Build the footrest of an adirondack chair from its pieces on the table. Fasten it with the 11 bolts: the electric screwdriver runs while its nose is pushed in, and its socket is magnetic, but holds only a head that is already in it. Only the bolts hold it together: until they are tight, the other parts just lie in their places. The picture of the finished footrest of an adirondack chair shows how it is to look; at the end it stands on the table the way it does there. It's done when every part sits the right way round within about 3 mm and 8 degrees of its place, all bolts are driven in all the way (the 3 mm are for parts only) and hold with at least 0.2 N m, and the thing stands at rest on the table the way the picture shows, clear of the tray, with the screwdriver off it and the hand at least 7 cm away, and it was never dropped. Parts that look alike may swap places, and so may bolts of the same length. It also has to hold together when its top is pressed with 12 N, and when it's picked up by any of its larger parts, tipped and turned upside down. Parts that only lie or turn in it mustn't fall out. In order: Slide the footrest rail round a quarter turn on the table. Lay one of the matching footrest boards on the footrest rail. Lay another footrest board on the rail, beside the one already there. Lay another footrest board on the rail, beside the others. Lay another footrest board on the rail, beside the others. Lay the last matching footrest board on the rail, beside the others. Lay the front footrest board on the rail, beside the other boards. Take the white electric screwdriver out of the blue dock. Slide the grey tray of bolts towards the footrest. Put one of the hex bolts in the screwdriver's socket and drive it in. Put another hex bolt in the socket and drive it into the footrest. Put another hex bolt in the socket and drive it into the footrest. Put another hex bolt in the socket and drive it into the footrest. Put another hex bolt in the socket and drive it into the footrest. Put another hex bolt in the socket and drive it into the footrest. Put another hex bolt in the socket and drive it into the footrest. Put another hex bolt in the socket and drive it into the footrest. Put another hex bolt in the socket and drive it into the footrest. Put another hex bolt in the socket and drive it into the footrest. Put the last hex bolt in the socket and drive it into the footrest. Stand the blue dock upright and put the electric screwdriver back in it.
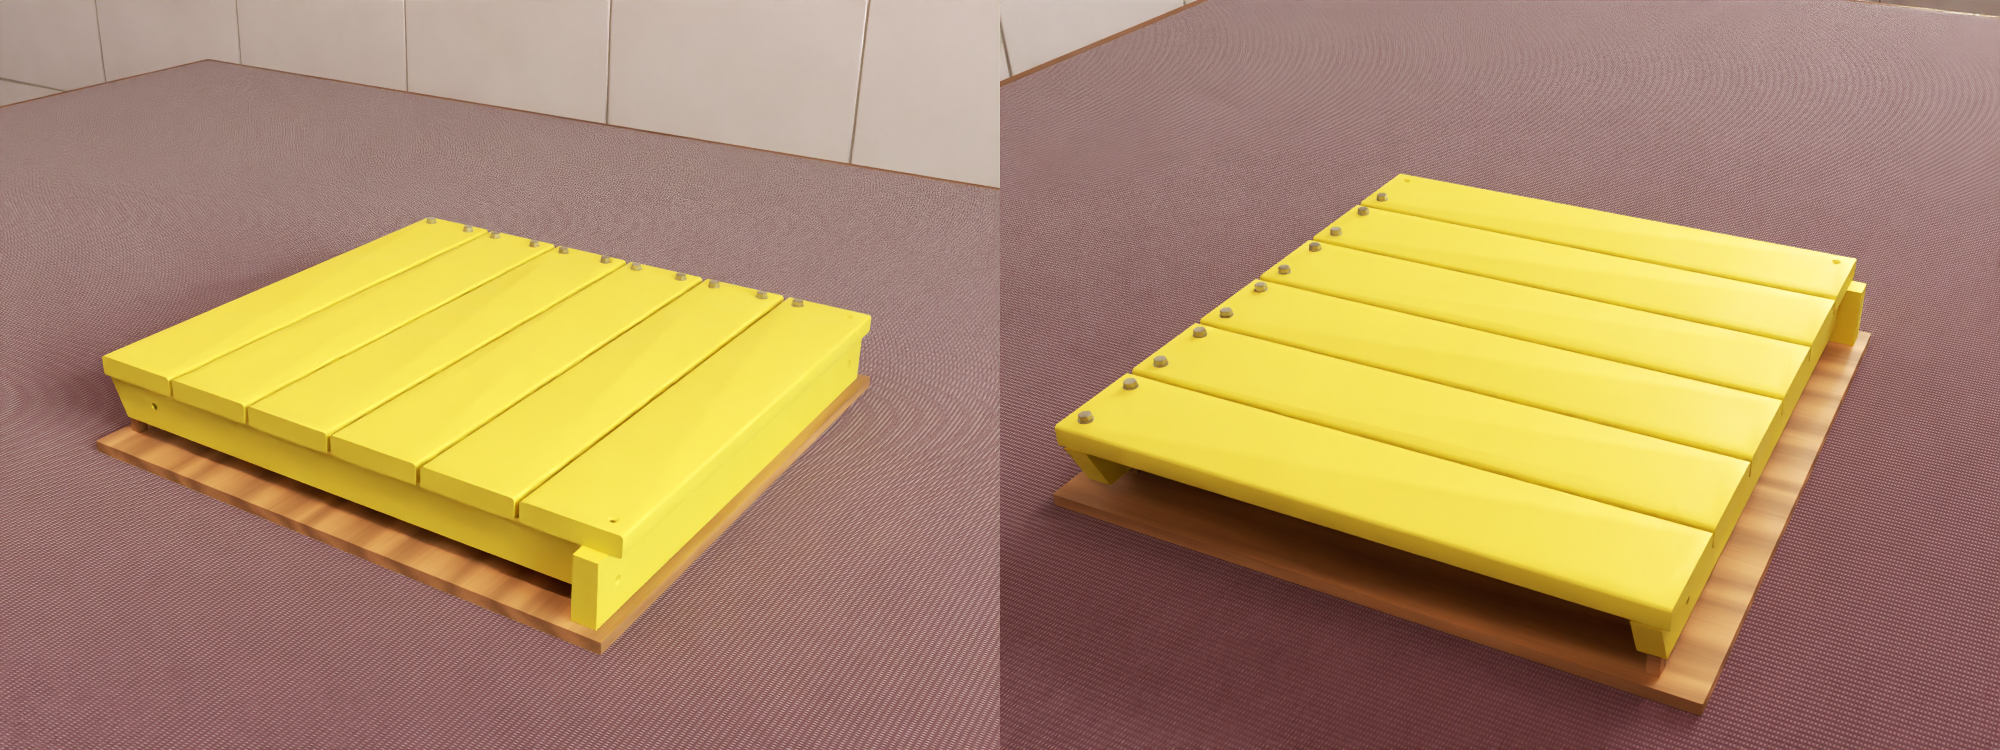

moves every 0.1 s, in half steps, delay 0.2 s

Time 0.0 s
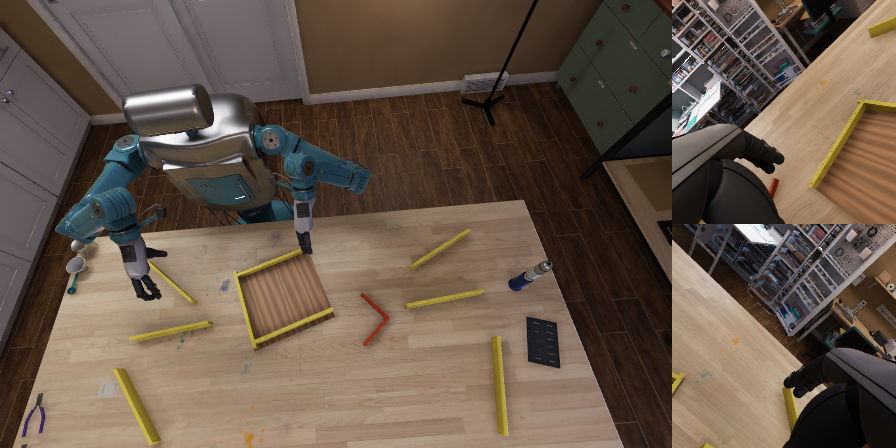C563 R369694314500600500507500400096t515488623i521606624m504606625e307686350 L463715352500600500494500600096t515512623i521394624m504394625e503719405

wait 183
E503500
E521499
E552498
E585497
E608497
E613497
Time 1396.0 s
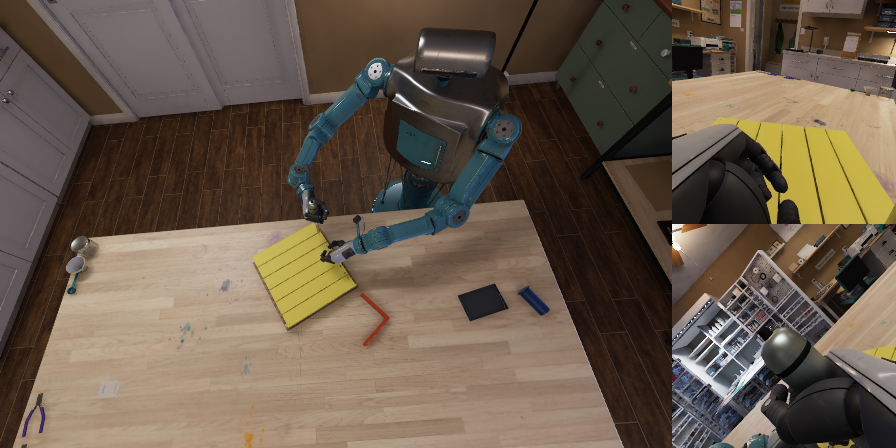C563 R482732374589503455455506411000t535564603i520538568m506537567e472741485 L474766359441567545562503578003t517466606i518440608m506457574e586743382

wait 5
Rm500509490
hold
hold
hold
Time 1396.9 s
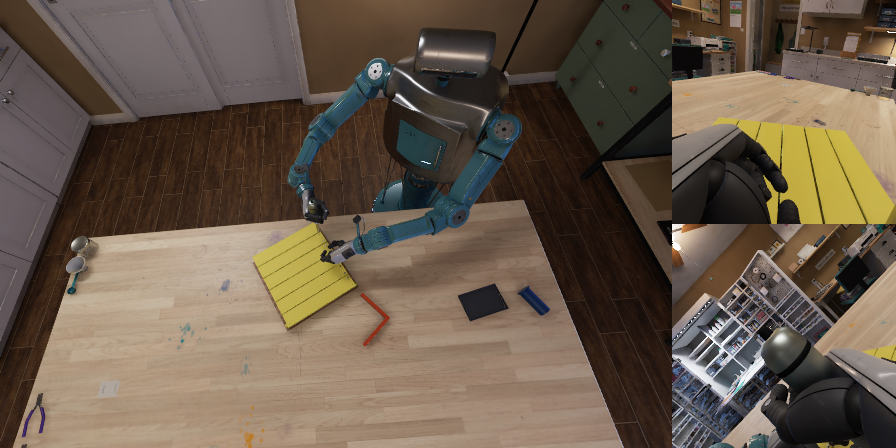C563 R482732374589503455455506411000t535564603i520538568m506537567e472741485 L474766359441567545562503578003t517466606i518440608m506457574e586743382

hold
hold
Rm500509490
hold
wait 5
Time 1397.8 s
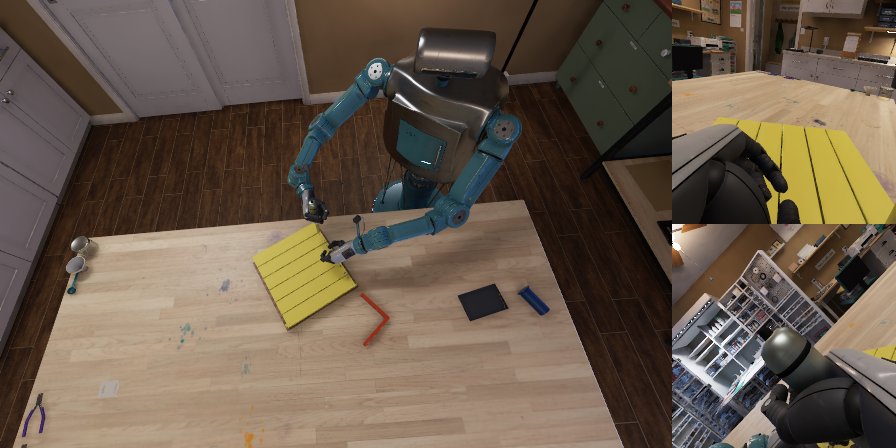C563 R482732374589503455455506411000t535564603i520538568m506537567e472741485 L474766359441567545562503578003t517466606i518440608m506457574e586743382

hold
Rm499509490
hold
hold
hold
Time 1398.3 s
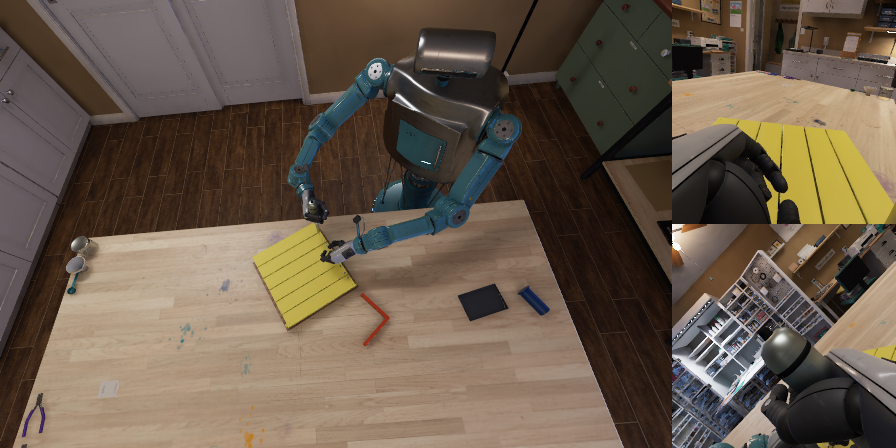C563 R482732374589503455455506411000t535564603i520538568m505537567e472741485 L474766359441567545562503578003t517466606i518440608m506457574e586743382

hold
Ri502508490m501509490
hold
hold
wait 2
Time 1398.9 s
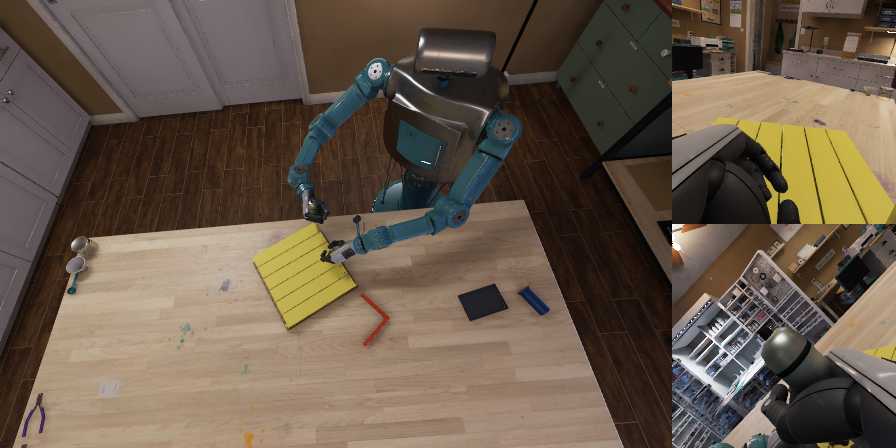C563 R482732374589503455455506411000t535564603i520538568m506537567e472741485 L474766359441567545562503578003t517466606i518440608m506457574e586743382

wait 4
Ri501508490
hold
hold
hold
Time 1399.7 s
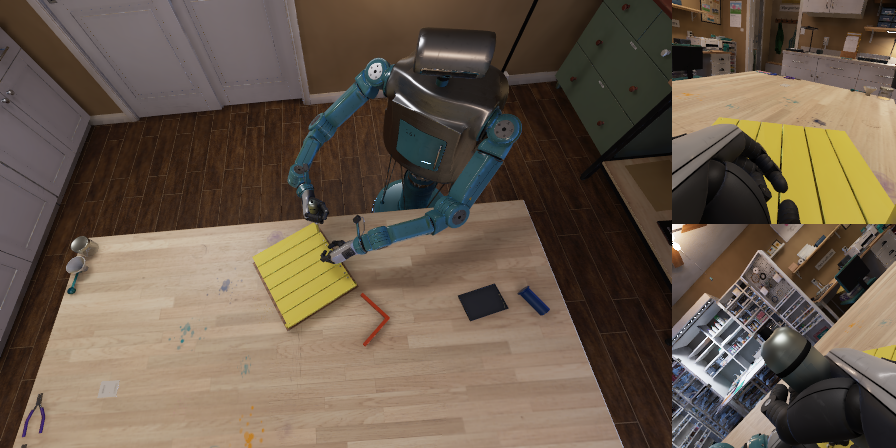C563 R482732374589503455455506411000t535564603i520538568m506537567e472741485 L474766359441567545562503578003t517466606i518440608m506457574e586743382

hold
hold
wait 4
Ri501508490
hold
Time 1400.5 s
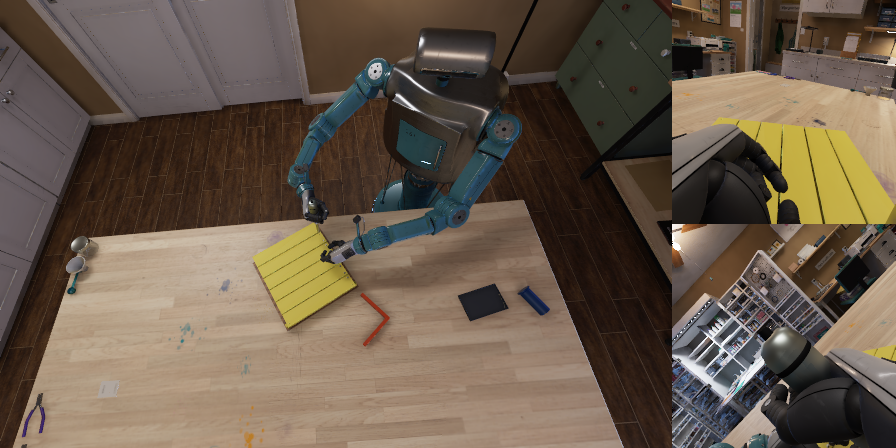C563 R482732374589503455455506411000t535564603i520538568m506537567e472741485 L474766359441567545562503578003t517466606i518440608m506457574e586743382

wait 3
Rm499509490
hold
hold
Rm500509490
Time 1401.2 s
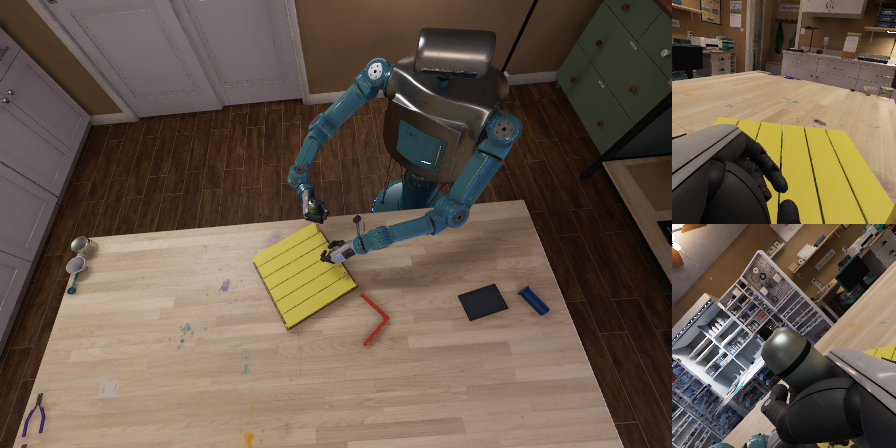C563 R482732374589503455455506411000t535564603i520538568m505537567e472741485 L474766359441567545562503578003t517466606i518440608m506457574e586743382

hold
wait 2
Rm501509490
hold
hold
